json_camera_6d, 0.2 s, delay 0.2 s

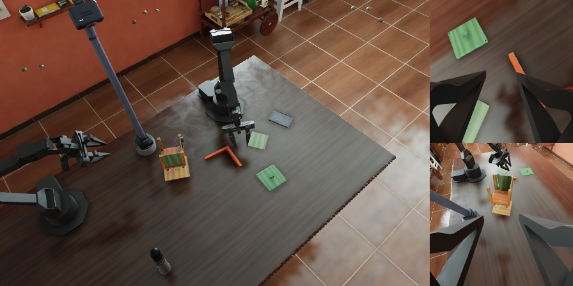R -421 27 1210, 73 8 68, 42 73 -53, 50. L 127 11 1490, 21 92 34, -97 17 14, 44. Camera 1317, -3 -57 -82
{"right": {"position": [-0.421, 0.027, 1.210], "rotation": [0.542, -0.677, -0.497, 0.424, 0.731, -0.535], "gripper": 0.050}, "left": {"position": [0.127, 0.011, 1.490], "rotation": [-0.074, 0.357, -0.931, -0.975, 0.172, 0.143], "gripper": 0.044}}

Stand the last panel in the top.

{"right": {"position": [-0.421, 0.027, 1.210], "rotation": [0.543, -0.677, -0.497, 0.424, 0.731, -0.534], "gripper": 0.051}, "left": {"position": [0.140, -0.007, 1.517], "rotation": [0.165, 0.486, -0.858, -0.969, 0.241, -0.049], "gripper": 0.044}}
